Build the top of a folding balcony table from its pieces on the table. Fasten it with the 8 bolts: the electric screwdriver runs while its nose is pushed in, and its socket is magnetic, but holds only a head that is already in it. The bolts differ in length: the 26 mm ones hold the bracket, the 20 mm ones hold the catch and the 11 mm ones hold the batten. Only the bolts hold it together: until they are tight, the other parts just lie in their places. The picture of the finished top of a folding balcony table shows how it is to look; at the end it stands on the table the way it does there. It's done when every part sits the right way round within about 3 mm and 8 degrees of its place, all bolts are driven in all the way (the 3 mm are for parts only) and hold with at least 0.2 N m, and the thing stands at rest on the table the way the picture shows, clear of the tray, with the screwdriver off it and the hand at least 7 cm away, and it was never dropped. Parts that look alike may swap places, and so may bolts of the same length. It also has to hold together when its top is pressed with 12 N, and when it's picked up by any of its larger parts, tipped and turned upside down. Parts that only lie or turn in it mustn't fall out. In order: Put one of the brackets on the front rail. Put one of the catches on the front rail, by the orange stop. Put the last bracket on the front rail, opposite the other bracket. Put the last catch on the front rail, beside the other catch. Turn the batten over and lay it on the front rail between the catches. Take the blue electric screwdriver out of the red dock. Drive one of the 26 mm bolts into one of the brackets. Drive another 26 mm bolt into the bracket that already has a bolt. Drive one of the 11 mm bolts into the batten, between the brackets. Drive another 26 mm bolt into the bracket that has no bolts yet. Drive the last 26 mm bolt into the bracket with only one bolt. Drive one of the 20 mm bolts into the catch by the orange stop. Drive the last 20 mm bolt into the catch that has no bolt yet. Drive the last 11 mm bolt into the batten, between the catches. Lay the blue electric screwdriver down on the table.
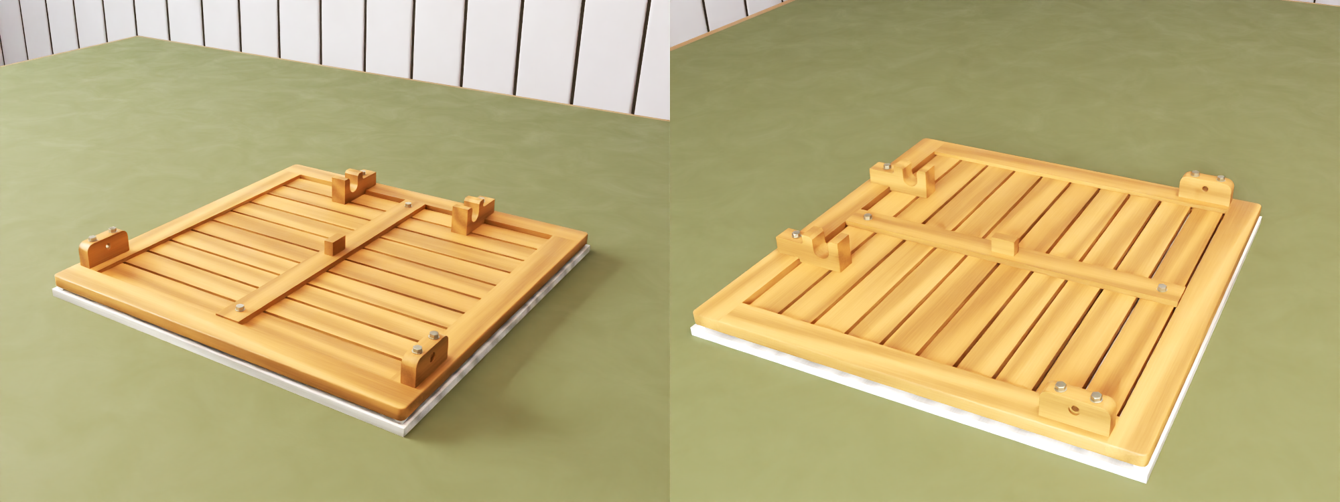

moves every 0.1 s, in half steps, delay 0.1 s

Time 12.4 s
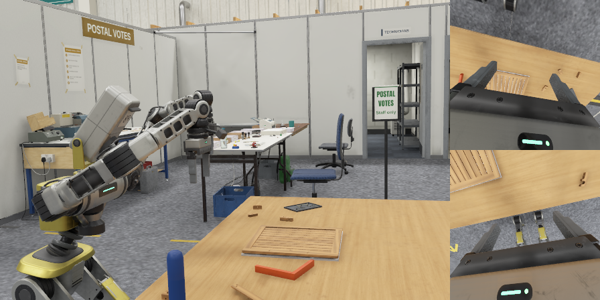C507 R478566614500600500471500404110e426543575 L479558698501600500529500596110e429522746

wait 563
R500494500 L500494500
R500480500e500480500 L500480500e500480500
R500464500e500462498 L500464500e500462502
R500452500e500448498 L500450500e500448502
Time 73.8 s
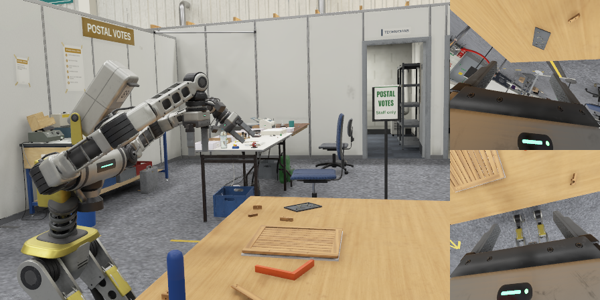C507 R478545615500600500471500404110e426522575 L528552764577563505466534587110e418540777

L588562499494498456500e532598504
L592552459499508455500e544598492
L591530422505518452500e551588481
L582490402519528445500e550560475
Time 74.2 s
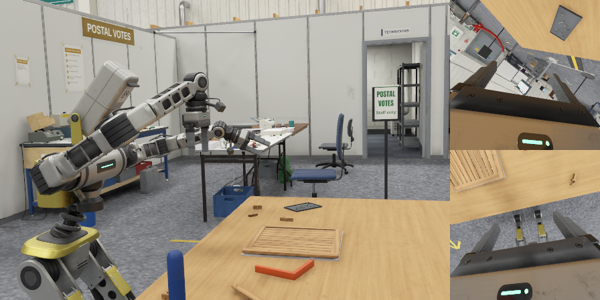C507 R478545615500600500471500404110e426522575 L544562760592540501479544587110e424556776

L565450407536534440500e541534477
L540426432549532438500e525512487
L517420463554528441500
L499432485555526448500
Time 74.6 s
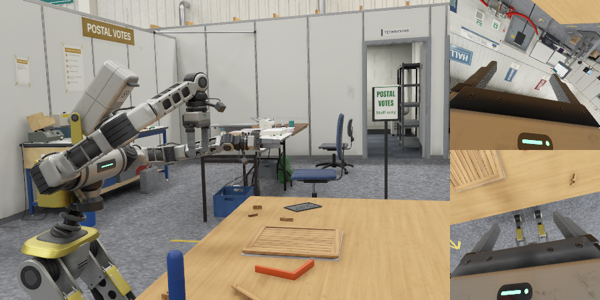C507 R478545614500600500471500404110e426522575 L556550742598497482518514597110e433565772

L487452504550524455500
L478476520543522466500e484482511
L470500529539524479500
L464526528536528491500
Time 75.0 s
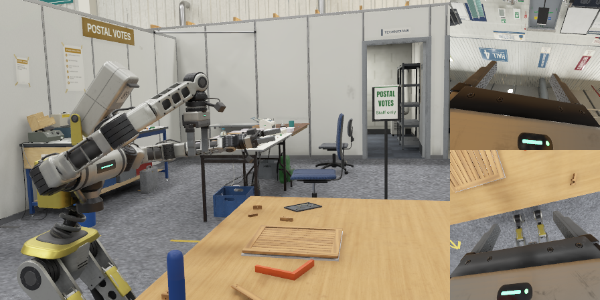C507 R478545614500600500471500404110e426522575 L552544744591482464532478592110e431561773

L459542521535530501500
L460566506532532512500
L462582495528534526500
L466592485522532533500
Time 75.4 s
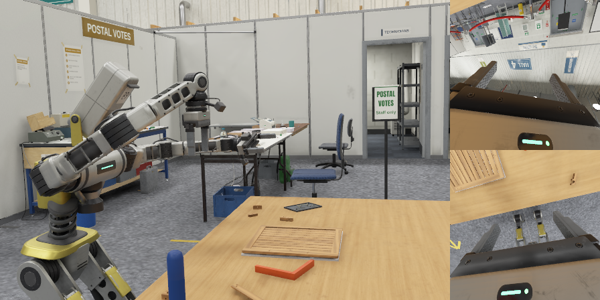C507 R478545615500600500471500404110e426523576 L544555748581497441552459575110e427559775

L469594484519526538500
L470594486518522542500
L469590494518518542500
L469584502518512542500
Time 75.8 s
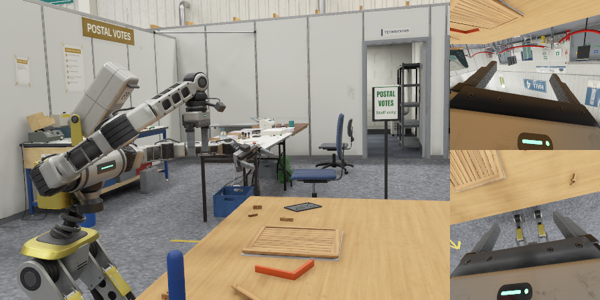C507 R478545615500600500471500404110e426523576 L537575745565527429576469557110e429560774

L468578508519508540500
L469570514517506538500
L470562517515502536500
L474552517514500531500
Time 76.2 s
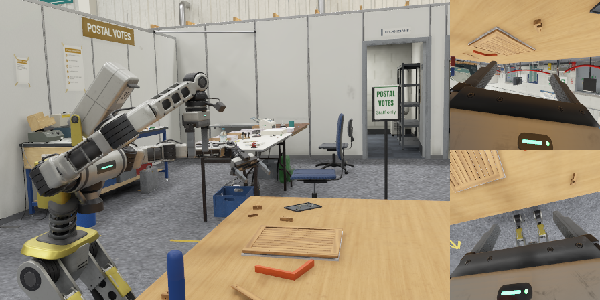C507 R478545614500600500471500404110e426523576 L530591748550553431585485550110e432561773

L477542516513500527500
L480534517512500523500
L483526515511498518500
L488518510508498514500
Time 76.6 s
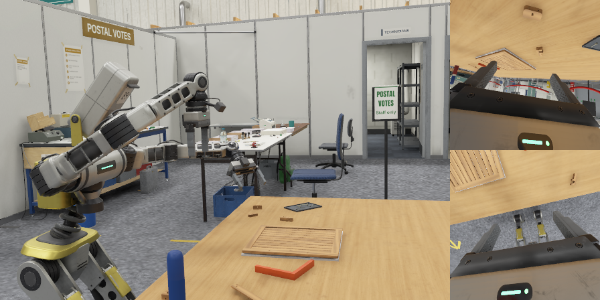C507 R478545614500600500471500404110e426523576 L526599751538568437587497550110e433561772

L493510505
L498506502502500502500
hold
L500500500
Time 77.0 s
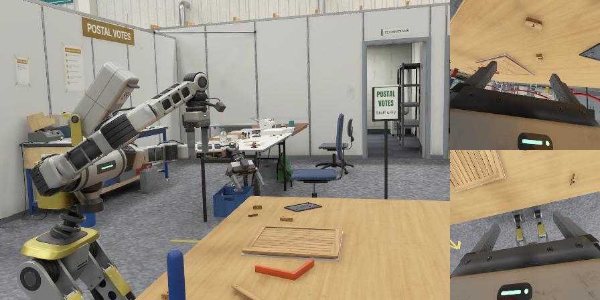C507 R478545614500600500471500404110e426523576 L524602752536571439586500551110e434561772

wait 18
L500504500
L500510500
L500524500500500500460
L500542500500500500460
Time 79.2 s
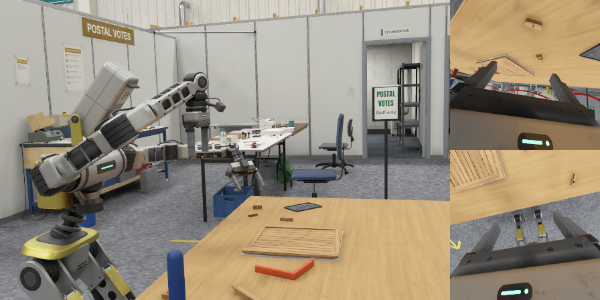C507 R478545614500600500471500404110e426523576 L524603752536571439586500550110e434562772

L502558500500500500460
L504568499500498500483
L502568498
L500560502500500500500
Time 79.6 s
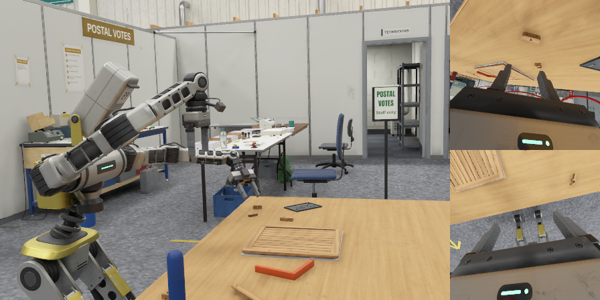C507 R478545615500600500471500404110e426523576 L525614752536571439586500551055e435564771

L497544504
L498526502
L500512500
L500504500
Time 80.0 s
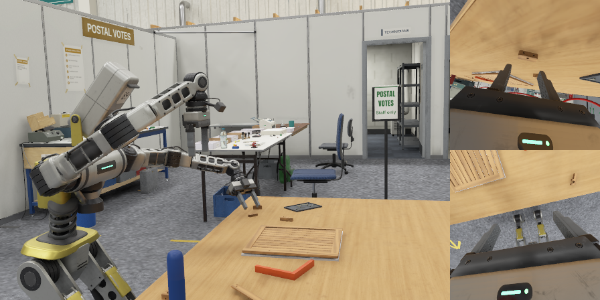C507 R478545615500600500471500404110e426523576 L524623752536571439586500551055e436567770

hold
hold
hold
hold
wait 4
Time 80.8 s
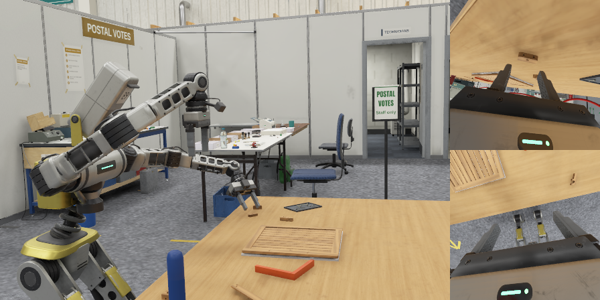C507 R478545614500600500471500404110e426523576 L524624752536571439586500551055e437568770

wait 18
L500504500
L500508500
L500516500
L500522502
L500524502
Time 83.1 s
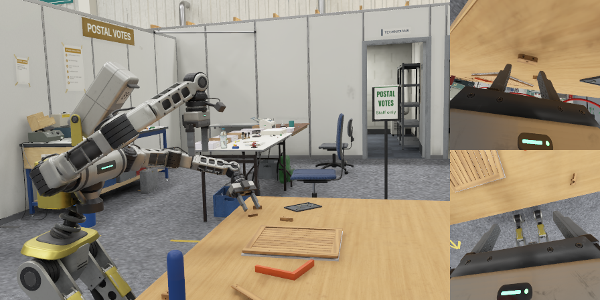C507 R478545614500600500471500404110e426523576 L524626752536571439586500551055e437568769

L502524500
L502518500
L500510500
hold
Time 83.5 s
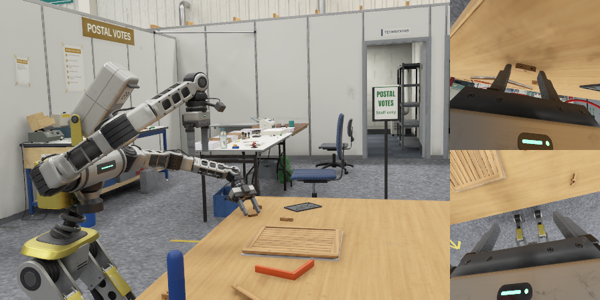C507 R478545614500600500471500404110e426523576 L525631752536571439586500551055e438570768

hold
L500500500500500500460
L500500500500500500460
L500500500500500500460
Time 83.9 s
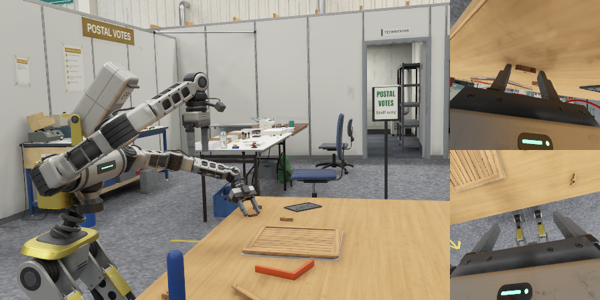C507 R478545614500600500471500404110e426523576 L525631752536571439586500551040e438570768

L500500500500500500490
L500500500500500500490
L500500500500500500490
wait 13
L500494500
L500488500
L502482500
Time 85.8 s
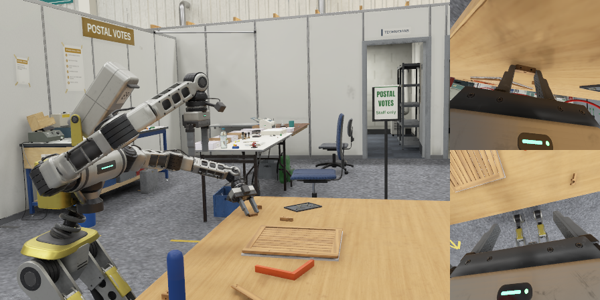C507 R478545615500600500471500404110e426523576 L525630752536571439586500551040e438570768

L502476500
L501472496502504498500
L500472490507508495500
L500478482512514490500
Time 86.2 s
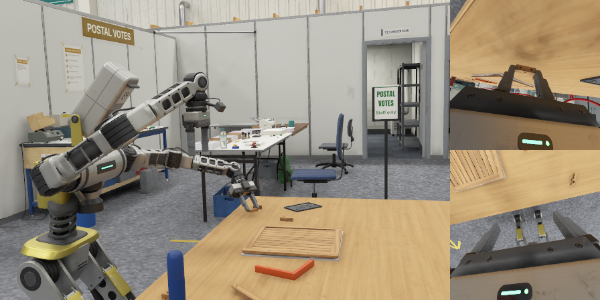C507 R478545615500600500471500404110e426523576 L525625752535571440587498549040e437568769

L499484475517520487500
L499488471520524483500
L500492469522526482500
L502494470522526482500
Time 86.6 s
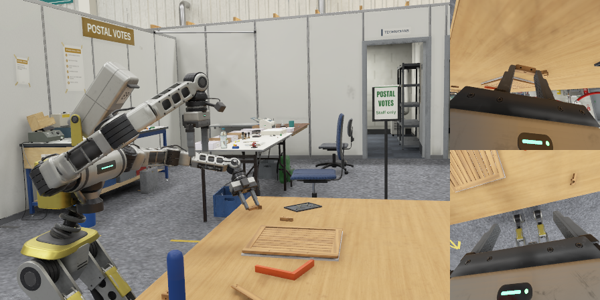C507 R478545614500600500471500404110e426523576 L525622747534575444592484534040e436566770

L502494470522526482500
L502492468522526482500
L500492467524526482500
L500494467523526484500
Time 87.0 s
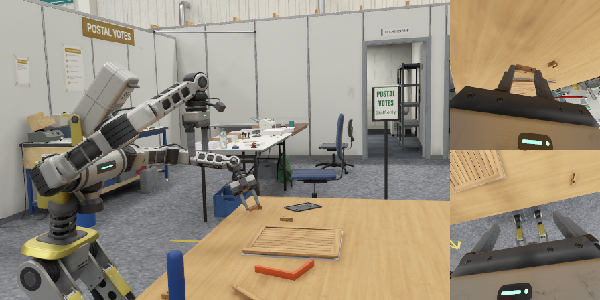C507 R478545615500600500471500404110e426523576 L525620739535580451593465509040e435565771

L502496470523526484500
L502496468522528482500
L500496467522528482500
L502496468522526482500
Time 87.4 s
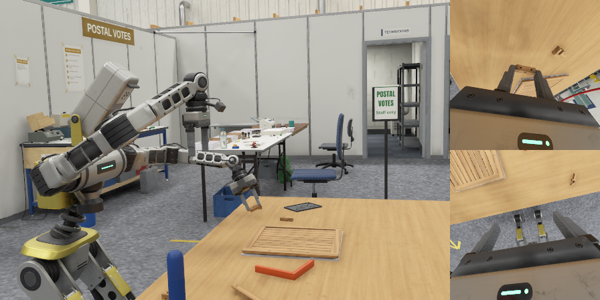C507 R478545615500600500471500404110e426523576 L525619733536583457588455487040e435564771

L502496468524526482500
L500496467524526482500
L500498467522526482500
L502498468521526484500
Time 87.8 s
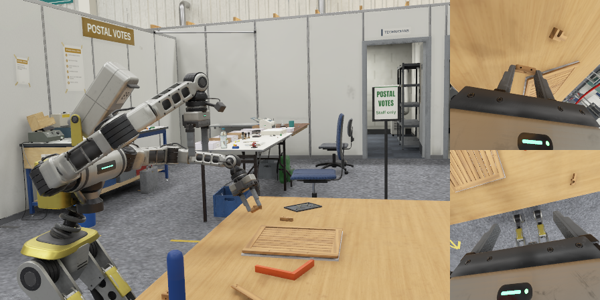C507 R478545614500600500471500404110e426523576 L526618726540585465575448459040e436564770

L504500468521528484500
L502498468524528482500
L500498469524526482500
L502498468522526482500
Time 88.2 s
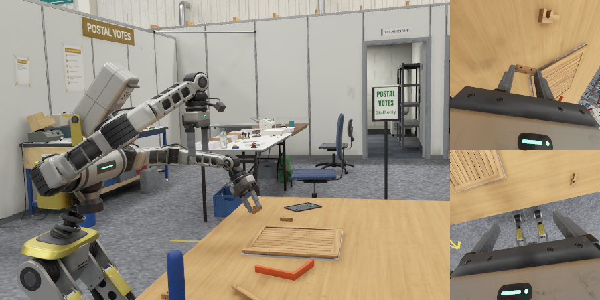C507 R478545615500600500471500404110e426523576 L526618720543585470560448439040e438565769

L503498466522526482500
L505498466522526482500
L504498468522526482500e514496491
L507498467524526482500
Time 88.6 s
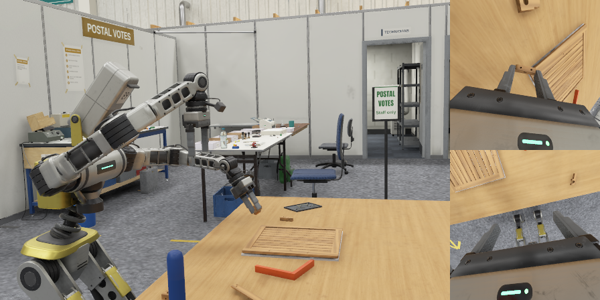C507 R478545614500600500471500404110e426523576 L527617713549583475540453421040e440566767

L507498465524526482500
L503502466523528484500
L500500469522528482500
L500498467522526482500
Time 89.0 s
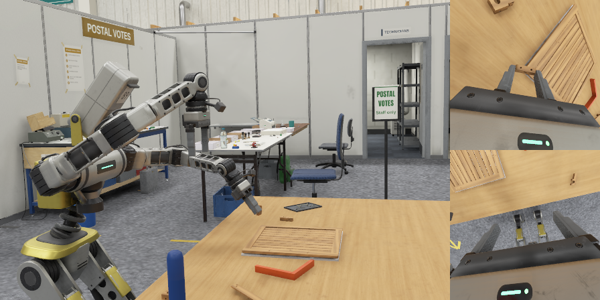C507 R478545614500600500471500404110e426523576 L528617706555581479517464408040e443566765

L502500468522526482500
L503500466523526484500
L501500465524526482500
L502498468522526482500
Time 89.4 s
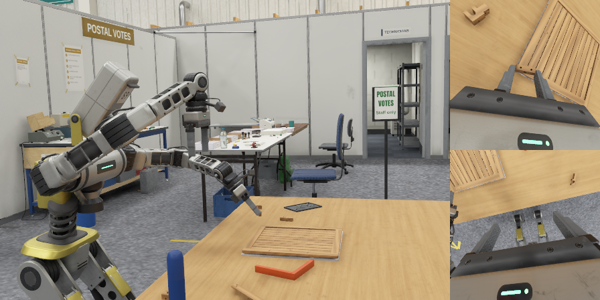C507 R478545615500600500471500404110e426523576 L528617699562576481495479402040e446567763

L502502470521526484500
L501508474519522485500
L500516478514518489500
L501522486510512492500
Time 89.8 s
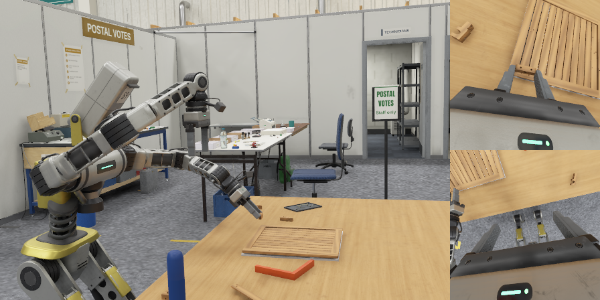C507 R478545614500600500471500404110e426523576 L528618692567571480476496403040e448568760

L501524494505506495500
L503518496
L502512500
L500506500
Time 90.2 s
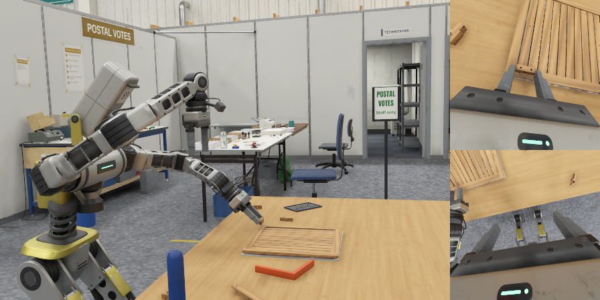C507 R478545615500600500471500404110e426523576 L529622691568570480472500404040e449571759

hold
L500500500
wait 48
L500502498
L498506498502500502500
L498510500
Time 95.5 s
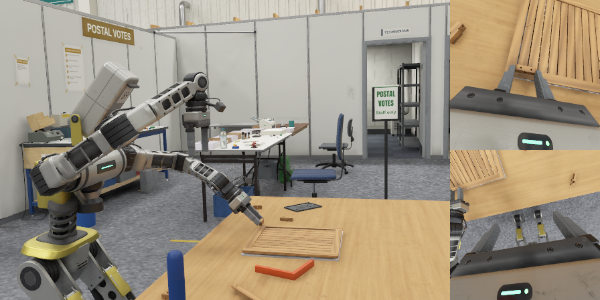C507 R478545615500600500471500404110e426523576 L529623691568571480472500404040e449571759

L498510502
L498510502
L500510502
L500508500
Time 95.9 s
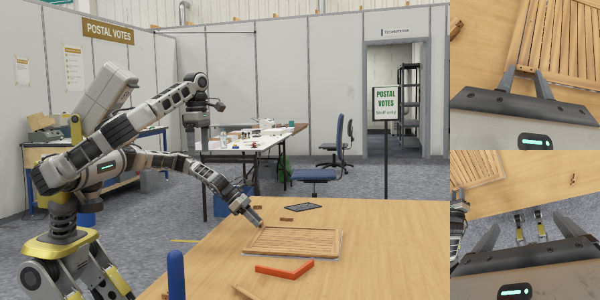C507 R478545614500600500471500404110e426523576 L528625691568571480472500404040e449572759

L500506500
L500504500
L502504500
L502504500
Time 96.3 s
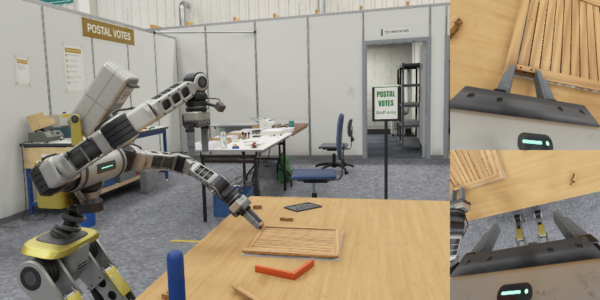C507 R478545615500600500471500404110e426523576 L529626691568571480472500404040e449572758

hold
hold
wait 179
L500502500500500502515
hold
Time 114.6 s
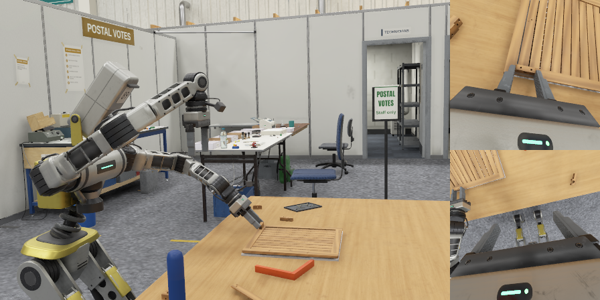C507 R478545614500600500471500404110e426523576 L529627691568571480472500404053e449572758

hold
hold
hold
L500496500
L502488500
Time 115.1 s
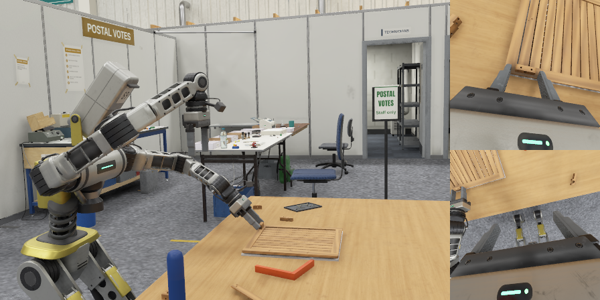C507 R478545614500600500471500404110e426523576 L529627691567571480472500404055e449572758

L502474502
L502462500500500498500
L502448498e501476504
L502440498
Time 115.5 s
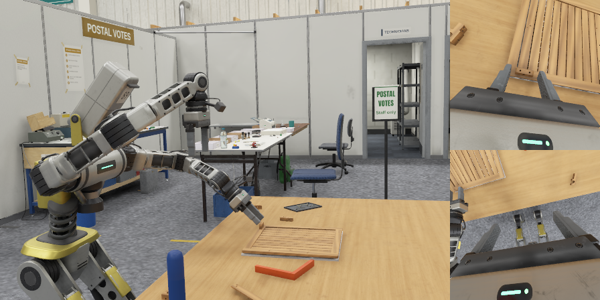C507 R478545615500600500471500404110e426523576 L529619691568571480472500404055e449569759

L502440498
L502448500
L502460500
L500476500
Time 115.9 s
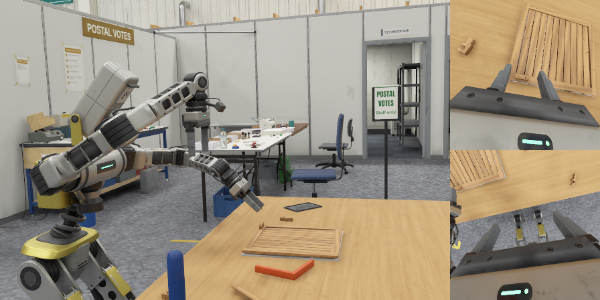C507 R478545615500600500471500404110e426523576 L529608691568571480472500404055e449566760

L500490500
L500496500
hold
hold
